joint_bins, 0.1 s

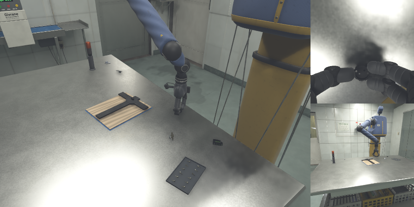R joints 69 41 -125 119 -51 -36 -57, 424 -206 20, 0 0 -100, -80 -60 0, 19, tips 0 -24 159, 15 18 160, -15 19 160. Torso joints 935. Base. Camera 1065 495 669, -48 -69 -54, -82 57 0

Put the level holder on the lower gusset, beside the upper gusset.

129 128 128 129 127 128 129 7 128 128 128 128 128 128 128 128 128 128 128 128 128
